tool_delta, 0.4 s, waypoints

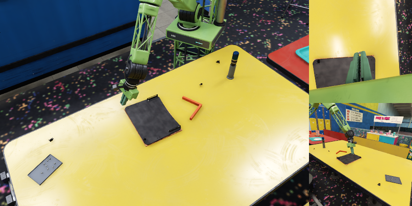R -208 1074 984, -39 92 -11, -61 -17 78, 5. Base. Camera 1971, -2 73 68, 100 3 0

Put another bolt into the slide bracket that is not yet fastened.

R436500488499488550495 B500500500
